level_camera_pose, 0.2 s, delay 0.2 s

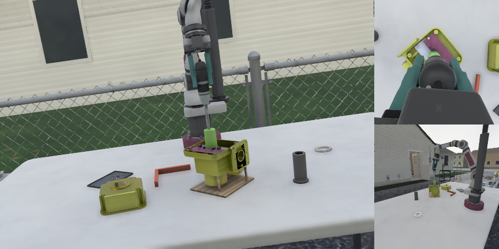R 26 157 1188, 2 95 -30, -100 0 -5, 36. Camera 1258, -3 23 97, 99 14 0
R507539547502595470400500495036

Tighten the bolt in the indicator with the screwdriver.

R507540547501595470400500495000
